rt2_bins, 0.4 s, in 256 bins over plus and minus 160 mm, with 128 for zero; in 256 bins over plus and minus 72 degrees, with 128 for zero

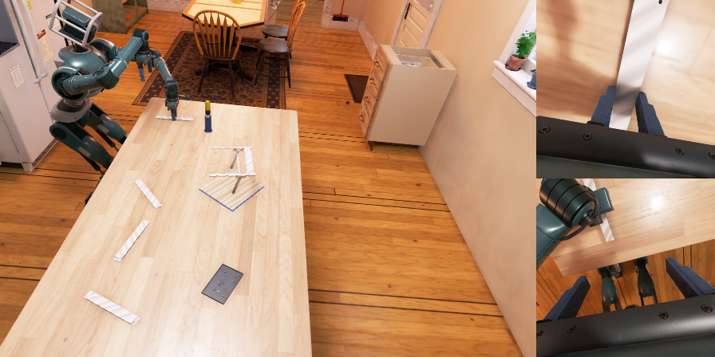R 411 -91 309, 1 -1 -100, -3 -100 1, 110. L 524 -28 17, 0 0 -100, 4 -100 0, 30. Base. Camera 1068 -1915 1180, 3 77 -64, 100 4 9

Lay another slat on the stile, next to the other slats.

0 140 65 107 124 122 115 124 128 134 156 128 125 129 209 128 128 128
